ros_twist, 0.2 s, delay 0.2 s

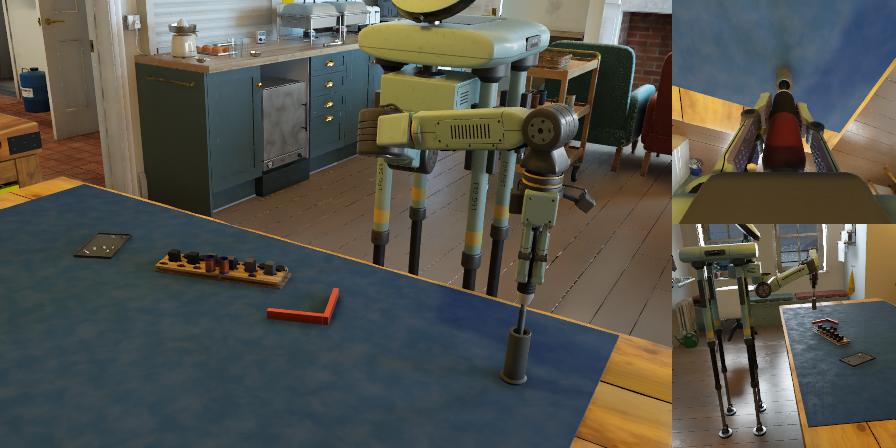R 640 427 226, 0 0 -100, -95 -31 0, 30. Base. Camera 1690 680 707, -79 -49 -37, -53 85 2

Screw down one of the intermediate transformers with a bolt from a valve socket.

twist: {linear: {x: -0.023, y: -0.118, z: 0.130}, angular: {x: 0.01, y: 0.01, z: -0.39}}
gripper: {position: 0.001}
cmd_vel: {linear: {x: 0.000, y: 0.000}, angular: {z: 0.00}}
